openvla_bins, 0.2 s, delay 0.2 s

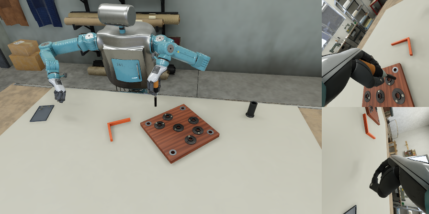R -597 -25 1153, -24 94 24, 74 34 -57, 0, tips 18 40 105, 19 54 107, 6 45 65. L -29 -79 1021, 7 80 60, 55 -53 64, 22, tips 15 -22 124, 24 -61 126, 6 -57 125. Base. Camera 1550, -3 -78 -63

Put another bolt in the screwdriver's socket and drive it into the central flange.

155 127 119 111 85 107 0 128 128 128 128 128 128 128 128 128 93 120 121 130 129 136 18 128 128 128 128 128 128 128 128 128 128 128 128
